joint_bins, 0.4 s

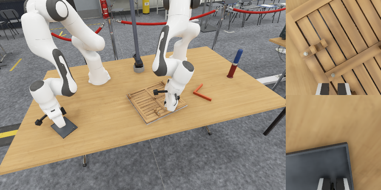R joints -37 27 4 140 -8 13 -142, 466 -604 776, 1 0 -100, -89 -46 -1, 8. L joints 36 30 -6 120 45 33 67, 552 55 829, -9 -33 -94, -97 26 0, 12. Camera 1155 -205 1467, -74 14 -65, 23 97 -5

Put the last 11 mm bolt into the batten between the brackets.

128 128 128 128 128 128 129 0 128 128 128 128 128 128 128 38
